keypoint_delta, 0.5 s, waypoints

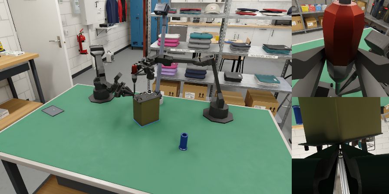R -83 551 1125, 94 27 -18, 20 -6 98, 2. L -70 408 1122, -70 29 -65, -68 -2 73, 33. Camera 1507, 0 45 89, 100 0 0

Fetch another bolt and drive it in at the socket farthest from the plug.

R500498500500503506498504497 L504504501505495493492496507
